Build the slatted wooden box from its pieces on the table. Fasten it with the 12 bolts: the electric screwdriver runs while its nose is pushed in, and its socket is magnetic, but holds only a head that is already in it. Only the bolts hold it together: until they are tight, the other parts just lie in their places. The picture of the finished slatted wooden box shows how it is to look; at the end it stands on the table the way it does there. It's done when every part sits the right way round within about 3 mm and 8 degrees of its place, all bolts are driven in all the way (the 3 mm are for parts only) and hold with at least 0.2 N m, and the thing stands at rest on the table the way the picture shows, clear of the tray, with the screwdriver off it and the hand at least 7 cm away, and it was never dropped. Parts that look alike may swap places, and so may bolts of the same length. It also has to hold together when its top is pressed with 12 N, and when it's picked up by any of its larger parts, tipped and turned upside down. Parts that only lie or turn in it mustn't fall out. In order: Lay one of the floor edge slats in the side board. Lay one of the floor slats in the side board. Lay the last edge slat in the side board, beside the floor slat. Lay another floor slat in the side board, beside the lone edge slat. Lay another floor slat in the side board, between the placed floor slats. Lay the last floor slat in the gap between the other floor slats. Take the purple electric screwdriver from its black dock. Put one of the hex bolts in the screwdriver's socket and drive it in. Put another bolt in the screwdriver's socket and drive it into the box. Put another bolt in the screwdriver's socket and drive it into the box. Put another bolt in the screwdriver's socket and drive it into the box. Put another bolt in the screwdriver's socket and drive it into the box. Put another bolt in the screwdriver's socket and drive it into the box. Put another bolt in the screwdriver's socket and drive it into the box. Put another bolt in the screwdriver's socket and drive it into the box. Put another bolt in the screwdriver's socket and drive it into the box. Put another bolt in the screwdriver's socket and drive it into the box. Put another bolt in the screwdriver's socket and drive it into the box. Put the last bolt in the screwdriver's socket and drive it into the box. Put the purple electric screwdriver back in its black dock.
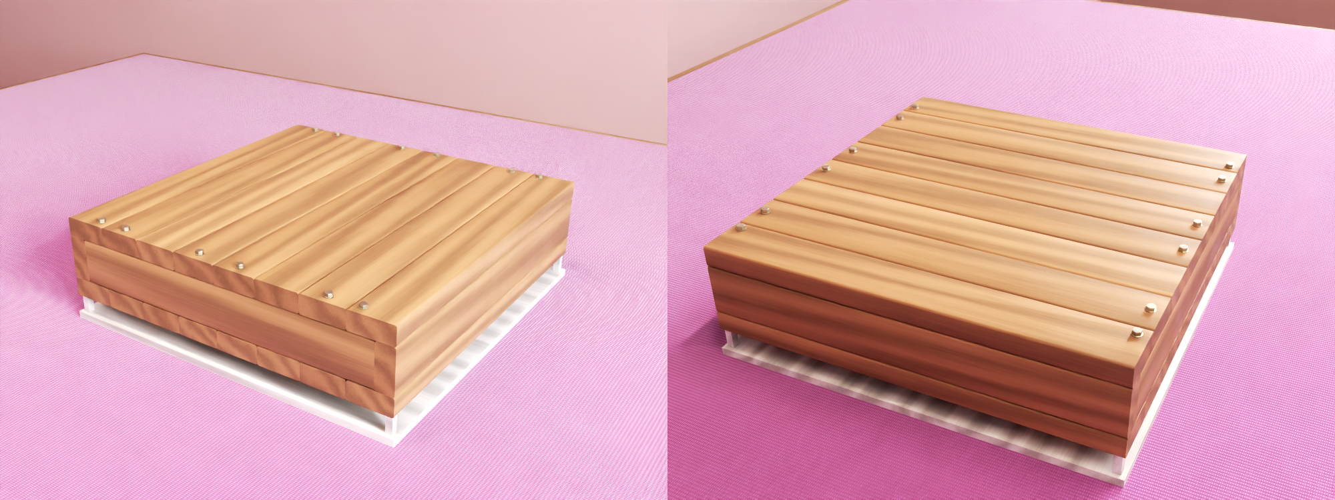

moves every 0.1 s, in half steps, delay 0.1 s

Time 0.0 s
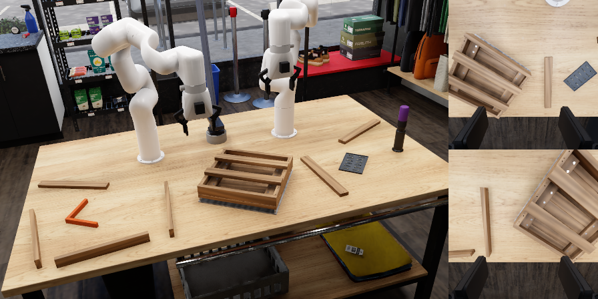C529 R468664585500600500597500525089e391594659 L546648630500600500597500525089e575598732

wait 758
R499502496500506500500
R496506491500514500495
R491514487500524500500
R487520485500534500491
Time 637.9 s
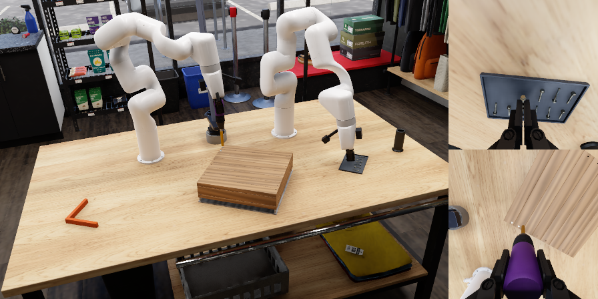C529 R487660627513599502515500401036e387596680 L620724626517598492535501594002e571594693

R550480415503530486500 L417472451498488534500
R552478416505532487500 L403476451499486539500
R552476416506532485500 L400474455498486541500
R551478420506530485500 L403472460498486541500
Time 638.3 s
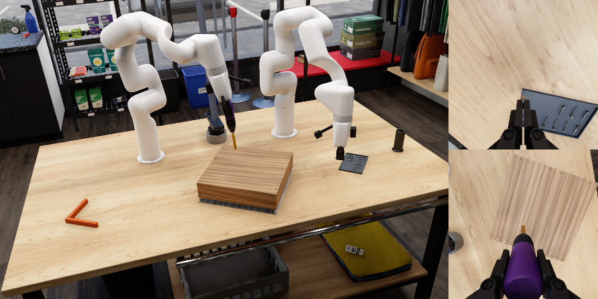C529 R497657610522598501494503400036e397593672 L604717617496600491525509596002e567594695

R547480419506530485500 L400470461500486541500
R543482426507526487500 L400470463502484542500
R538482437507522489500 L399470465504486542500
R528486451504516493500 L397472466504486542500
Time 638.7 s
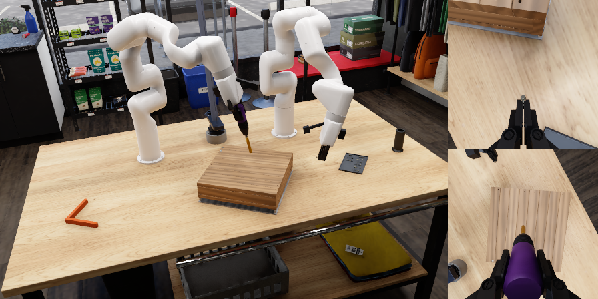C529 R507653594531595501474509404036e406593662 L584711609470595489511515598002e566594694

R518490469501510494500 L399472467504486542500
R510494484 L401474467506486543500
R501496494500502498500 L402474462506488543500
L405476458506488541500
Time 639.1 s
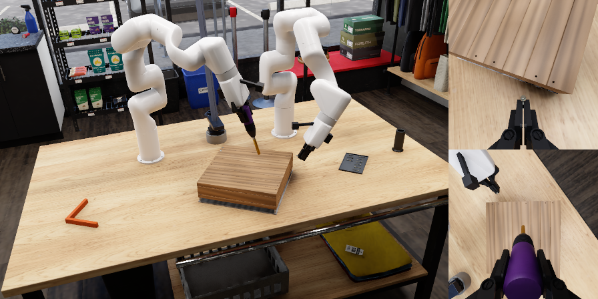C529 R511652586535594500466513407036e410593658 L563705602444582488497513599002e566594691

L405476458508488543500
R500498500 L407476459508490541500
L414480464508492535500
L426490474506494526500
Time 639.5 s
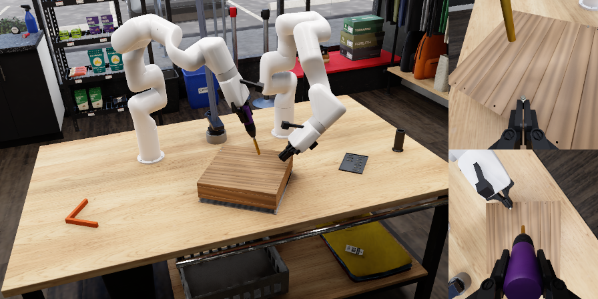C529 R511652586535594500466513407036e410593658 L543700593424564487487505599002e567596683

L440500483504496516500
L455506489
L467508494500498502500
L484506498
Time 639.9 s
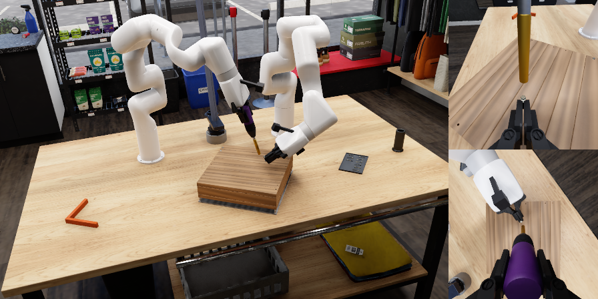C529 R511652586535594500466513407036e410593658 L529699589417554487484500599002e567598678

hold
L500500500500500500500
L500500500
hold
hold
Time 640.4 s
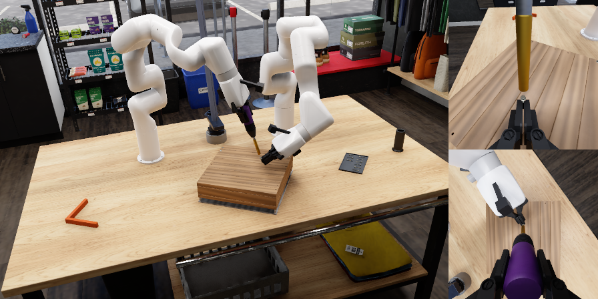C529 R511652586535594500466513407036e410593658 L527699589417554486483500599002e567598678

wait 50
L498498500
L498494501
L496490501
L496490501
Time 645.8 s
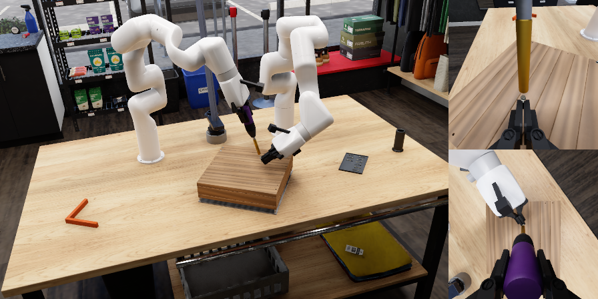C529 R511652586535594500466513407036e410593658 L527699589417554486483500599002e567598678

L496492499
L498490500
L498492500
hold
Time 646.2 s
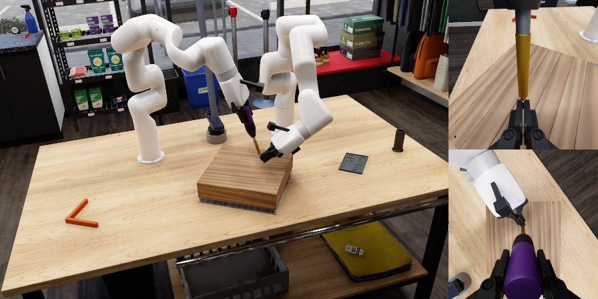C529 R511652586535594500466513407036e410593658 L526697589417554486483500599002e566598680

L500498500
L500498500
L500496500
hold
L498498500
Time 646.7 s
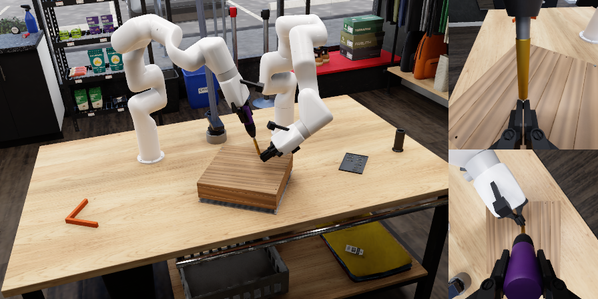C529 R511652586535594500466513407036e410593658 L526696589417554486483500599002e566597680

L498498500
L498496500
hold
L500496500
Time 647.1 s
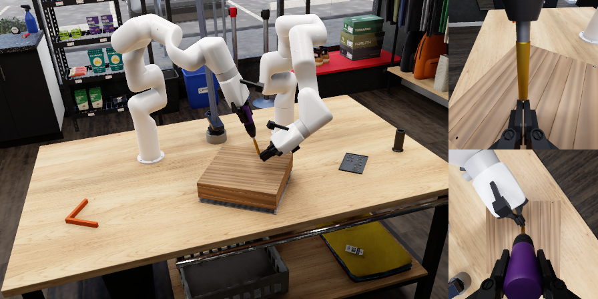C529 R511652586535594500466513407036e410593658 L526695589417554486483500599002e566597680

hold
hold
hold
hold
R500498500
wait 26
L498502500500500500514
L498502500500500500505
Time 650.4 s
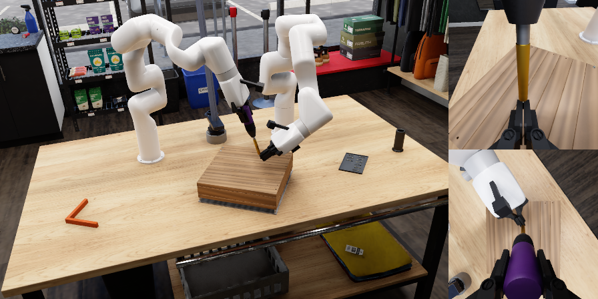C529 R511652586535594500466513407036e410593658 L526695589417554486483500599002e566597681

hold
hold
L504498501
L516496504
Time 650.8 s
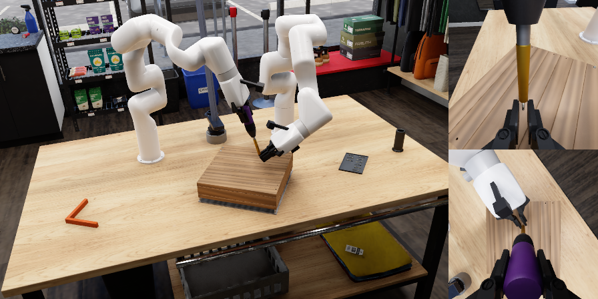C529 R511652586535594500466513407036e410593658 L526695589417554486483500599011e566597680

L530492505
L544490507
L553490511500502498500
L568494517499504489500
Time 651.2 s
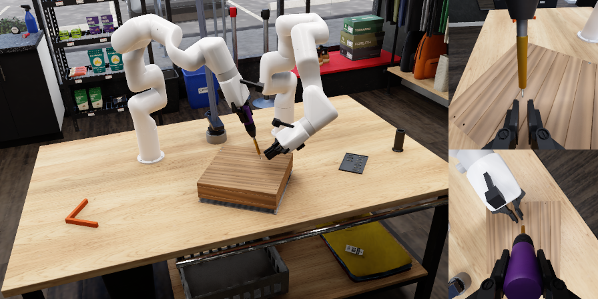C529 R511652586535594500466513407036e410593658 L532694590417554486483500599011e567597682

R497498503 L580500526495506480500
R487500509500500502500 L586512534491508471500
R474502520499500506500 L589522540490510465500
R458506535498500510500 L592524543491512461500
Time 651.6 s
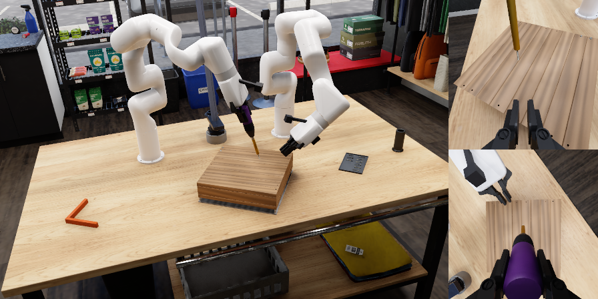C529 R509652587534594500466512407036e410593659 L549695596426566487488507599011e567595687

R444508552499500512500 L598524547492512459503
R431508561498500516500 L592526545494512459503
R422508565498500518500 L593526541494514459503
R419510571498500518500 L597528540494516457496
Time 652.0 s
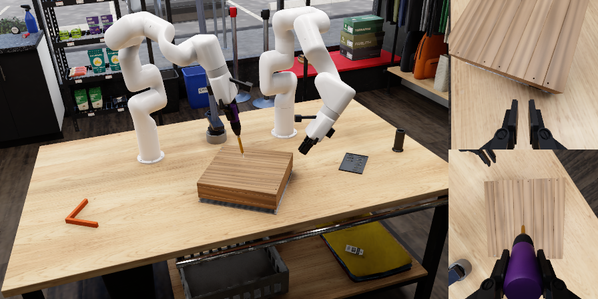C529 R497654598524597498465507407036e402592667 L569700605446583487500515599015e566593695

R423508563498502518500 L598528537496514458500
R426508558498500518500 L602526538496514458500
R437508546499500514500 L602522539498516458500
R460514529500500508500 L600522539500516459500
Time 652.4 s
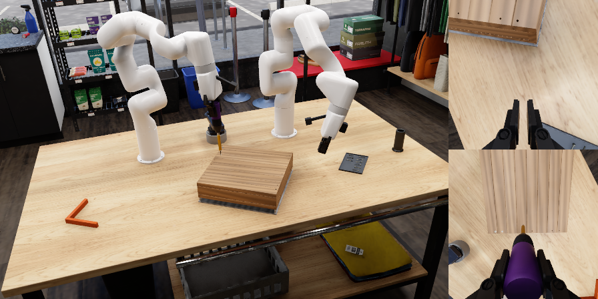C529 R481656611513599496464501407036e391595679 L589705613470595489515517597010e565593700

R480518514 L597524540500516459500
R495514503 L596524544500518459500
R500508500 L597524549502516459500
L588526553503516462500
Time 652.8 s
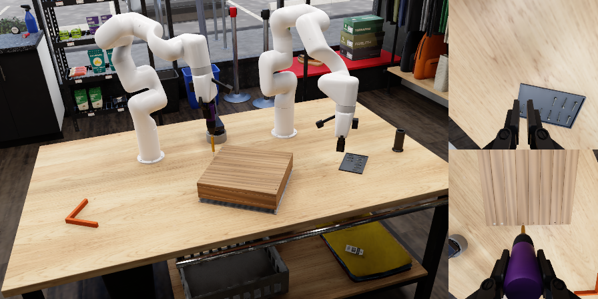C529 R477659614510599496464500407036e387596683 L610710622497599490531510594010e565593702

L572532549504514466500
R500498500 L551542535502510474500
L528548519502506484500
L514546510
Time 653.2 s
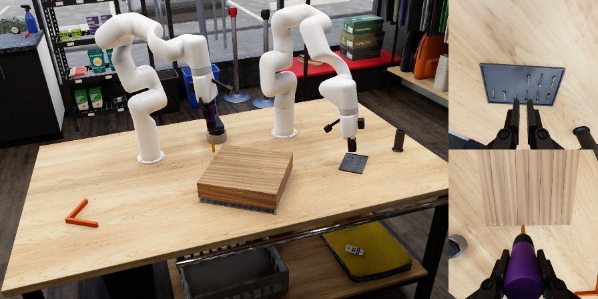C529 R477660614510599496464500407036e387596683 L623717630517598492540501591010e566593701

L505534503
L500518502
hold
L500500500
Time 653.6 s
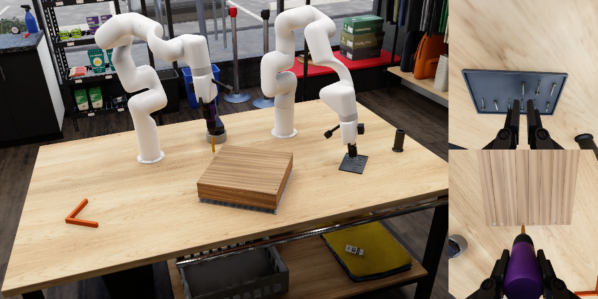C529 R477660614510599496464500407036e387596683 L624723631518598492541500591010e570594696

hold
hold
hold
hold
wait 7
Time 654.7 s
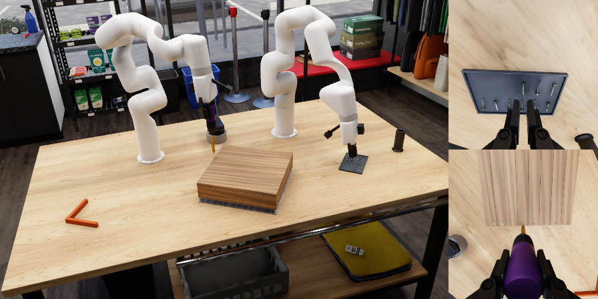C529 R477660614511599496464500407036e387596683 L624723631519598492541500591010e570594696

hold
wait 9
R500500500
R500506500
R500508500
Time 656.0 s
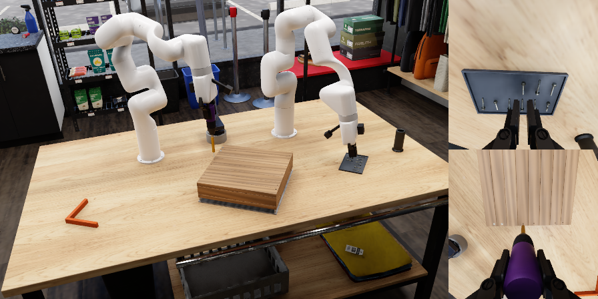C529 R477660614511599496464500407036e387596683 L624723631519598492541500591010e570594696

R500506498
R500502498
R500504500
hold
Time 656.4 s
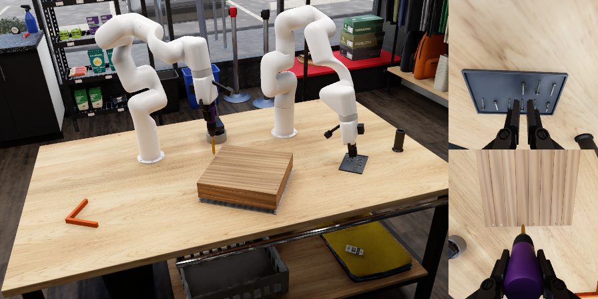C529 R477661614510599496464500407036e388596683 L624723631519598492541500591010e570594696

R500500502
R500498500
hold
R500500500
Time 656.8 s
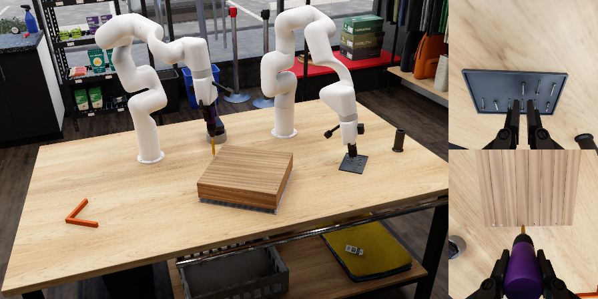C529 R477662614511599496464500407036e387596683 L624723631519598492541500591010e570594696

hold
hold
hold
hold
hold
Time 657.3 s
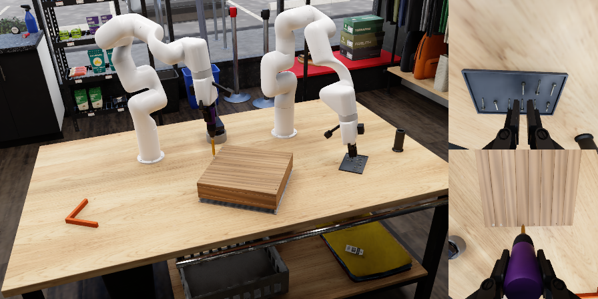C529 R477662614510599496464500407036e387596683 L624723631519598492541500591010e570594696

hold
hold
hold
hold
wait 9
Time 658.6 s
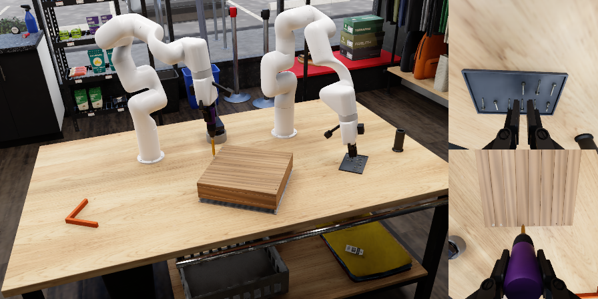C529 R477662614510599496464500407036e387596683 L624723631519598492541500591010e570594696

hold
hold
R500504500
R500508500
R498512500
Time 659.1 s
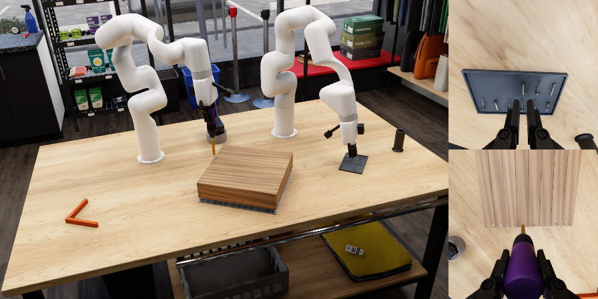C529 R477663614511599496464500407036e387596683 L624723631519598492541500591010e570594696

R500510500
R500512500
R500510500
R500512500
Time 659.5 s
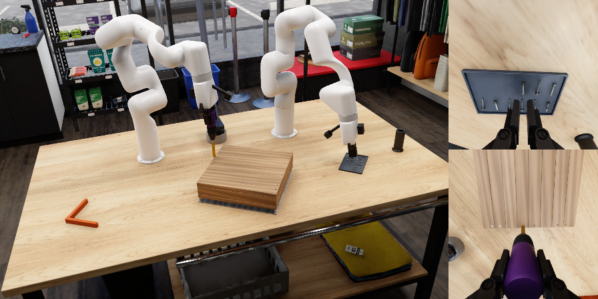C529 R477665614511599496464500407036e388596683 L624723631519598492541500591010e570594696

R498510500
R498510501
R498510501
R498512501500500502500
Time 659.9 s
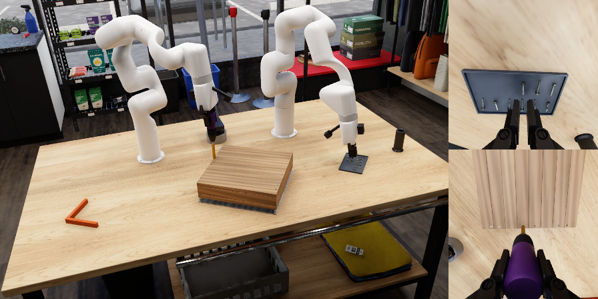C529 R477667614511599496464500407036e388596683 L624723631519598492541500591010e570594696

R498512501
hold
hold
R498510501
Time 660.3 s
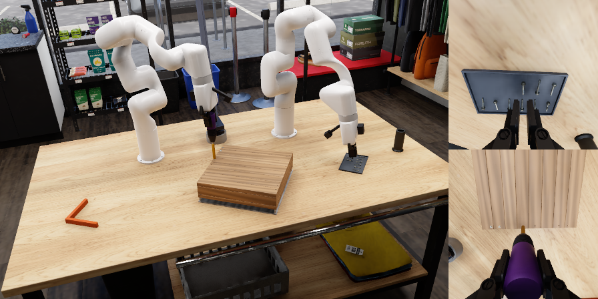C529 R477668614511599496464500407036e387596683 L624723631519598492541500591010e570594696

hold
hold
hold
hold
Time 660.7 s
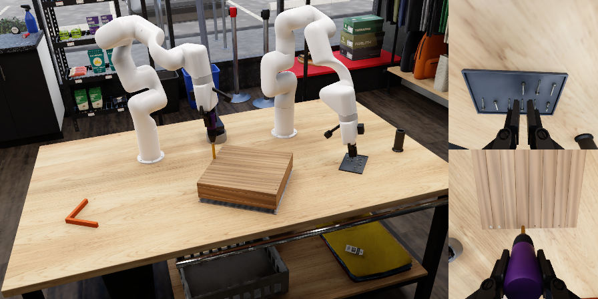C529 R477668614511599496464500407036e388596683 L624723631519598492541500591010e570594696

R498512501
hold
hold
hold
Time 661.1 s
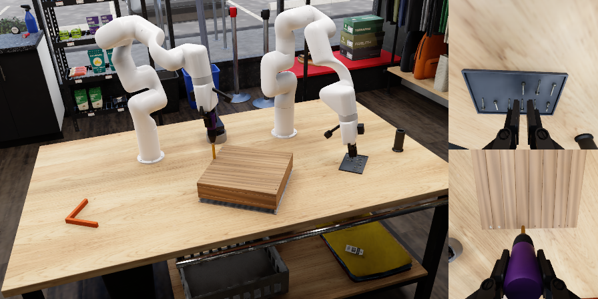C529 R477668614511599496464500407036e388596683 L624723631519598492541500591010e570594696

R498512501
hold
hold
hold
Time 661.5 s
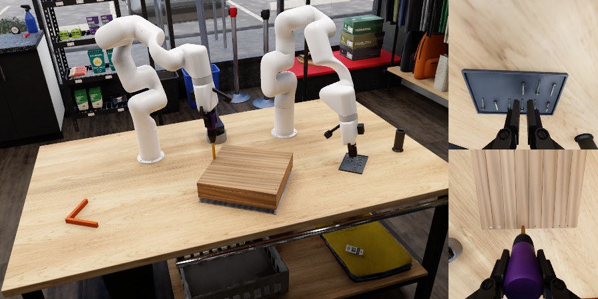C529 R477668614511599496464500407036e388596682 L624723631519598492541500591010e570594696

R496512501
hold
hold
R498512501
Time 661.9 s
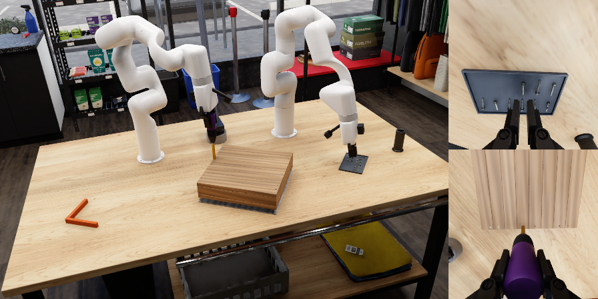C529 R477669614511599496464500407036e388596683 L624723631519598492541500591010e570594696

hold
hold
hold
R498512501
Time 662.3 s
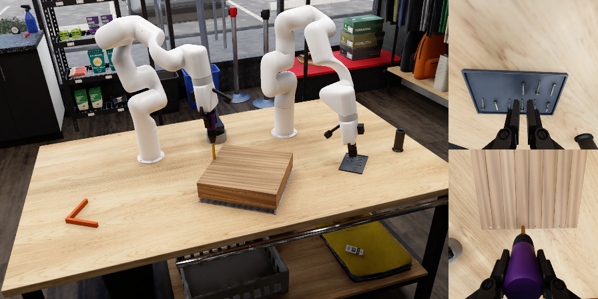C529 R477669614511599496464500407036e388596682 L624723631519598492541500591010e570594696

hold
hold
R498512501
hold
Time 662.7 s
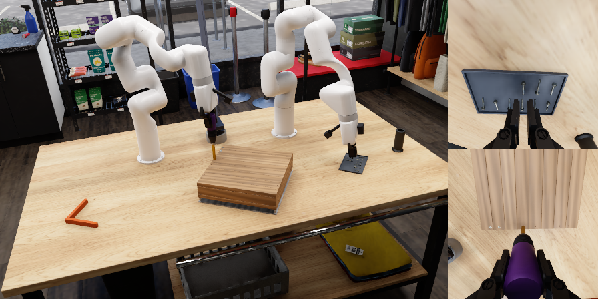C529 R477669614511599496464500407036e388596682 L624723631519598492541500591010e570594696

hold
R496512501
hold
hold
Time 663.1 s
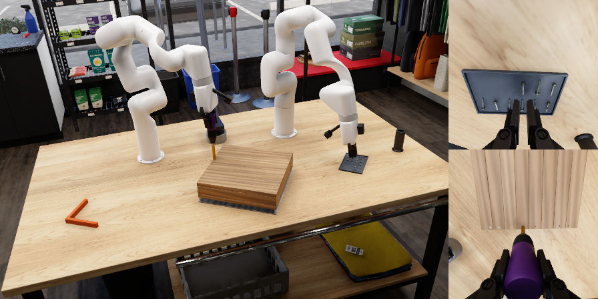C529 R477669614511599496464500407036e388596682 L624723631519598492541500591010e570594696

R498512501
hold
hold
R498512501
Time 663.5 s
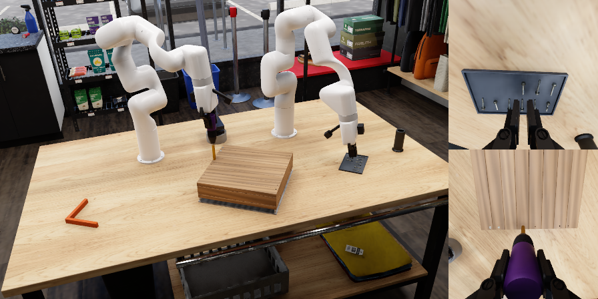C529 R477669614511599496464500407036e388596682 L624723631519598492541500591010e570594696

hold
hold
hold
R498512501 L500504500
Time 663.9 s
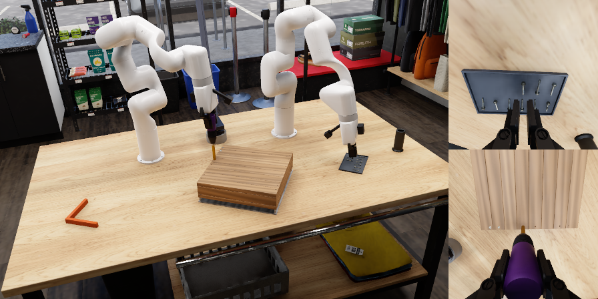C529 R477669614511599496464500407036e388596682 L624723631519598492541500591010e570594696

L500508500498502500500
L500512502
R496512501 L498512501
R496512501 L496510499
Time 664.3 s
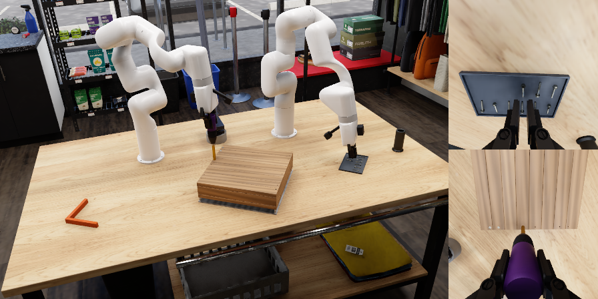C529 R477670614511599496465500406036e388596682 L624725631519598491542500591010e571594695

L499510498
L499512498
L498512500
L500510500
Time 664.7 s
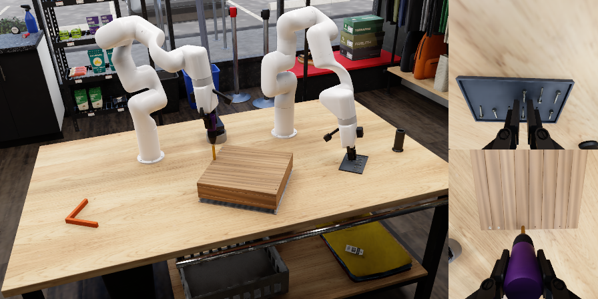C529 R477670614511599496464500407036e388596682 L624727631519598491542500591010e572595693

R496514501 L500510500
L500510500
L500506500
L501504502
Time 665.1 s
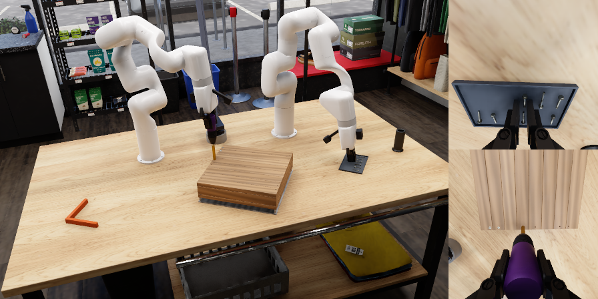C529 R477670614511599496464500407036e388596682 L624729631519598491542500591010e574595691

L500504500
L500506502
L500500500500500500497
hold
hold
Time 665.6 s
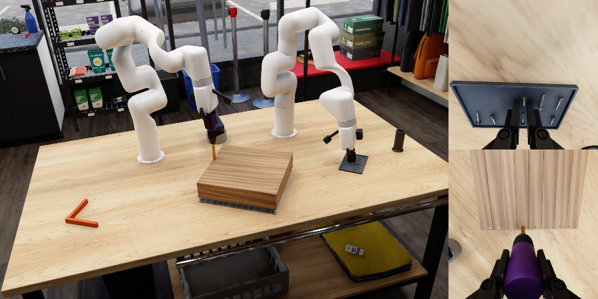C529 R477670614511599496464500407036e388596682 L624729631519598491541500591007e574595691

L500500500500500500506
hold
hold
hold
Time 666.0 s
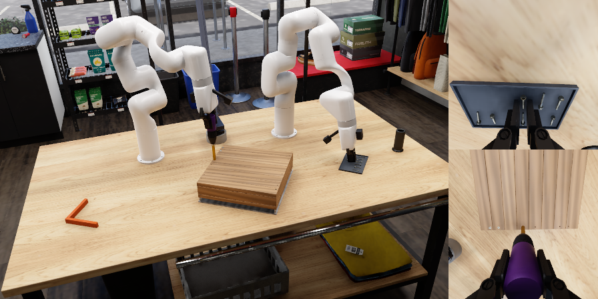C529 R477670614511599496464500407036e388596682 L624729631519598491541500591009e574595691

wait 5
R497508503 L500500500500500500491
R497496503
R497484503
R498474501
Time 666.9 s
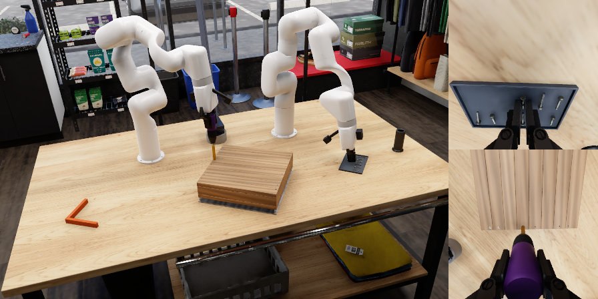C529 R477669614511599495464500407036e387596683 L624729631519598491541500591003e574595691

R498460500
R500460498
R500474500
hold
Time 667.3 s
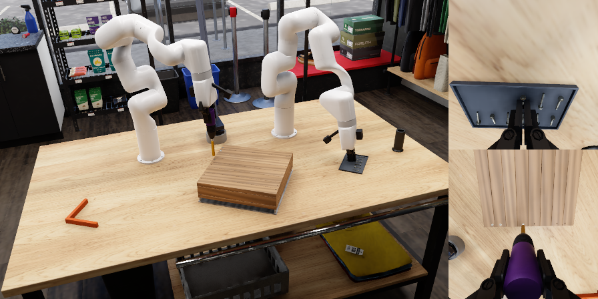C529 R477663614510599496464500407036e387596683 L624729631519598491541500591002e574595691

hold
hold
hold
hold
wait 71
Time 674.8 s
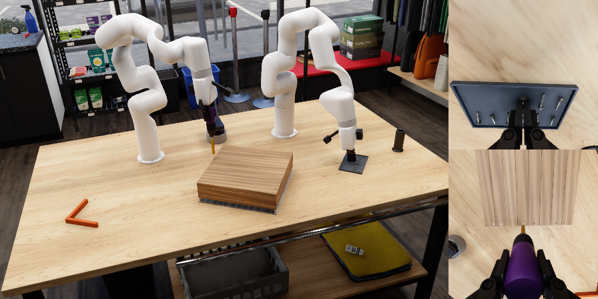C529 R477662614510599496464500407036e387596683 L624729631519598491541500591002e574595691

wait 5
R503496497 L500496500
R511492490500502498500 L500484500
R523488481501506494500 L495468495500500502500
R539486466502510490500 L479458486500496508500
R557484452503512486500 L457454473500492516500
